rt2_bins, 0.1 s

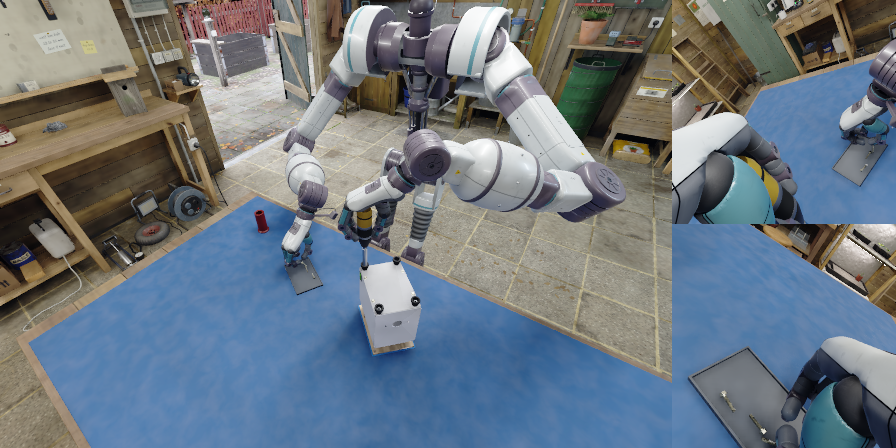R 561 -123 29, -5 1 -100, 99 -16 -5, 0, tips 24 45 133, 27 72 135, 9 54 92. L 581 158 319, 2 -2 -100, -61 79 -3, 27, tips 22 -33 153, 33 -78 154, 9 -82 154. Base. Camera 1087 481 843, -60 -49 -64, -60 80 -5

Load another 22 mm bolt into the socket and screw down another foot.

0 128 128 128 128 128 128 254 128 128 128 128 128 128 128 128 128 128 128 128 128 128 128 229 128 128 128 128 128 128 128 128 128 128 128 128
